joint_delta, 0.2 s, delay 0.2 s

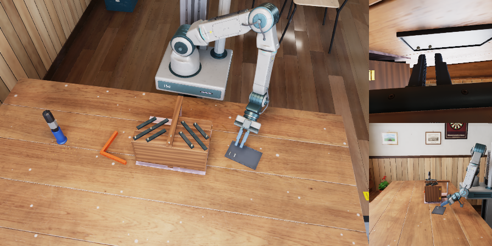R joints -83 53 -19 121 -85 40 -11, 399 327 800, 79 -21 -58, 26 96 0, 13. Torso joints 508. Base. Camera 1179 246 1937, -59 -13 -80, -22 98 0

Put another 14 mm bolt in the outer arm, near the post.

R500505500497498500503500 B500500500
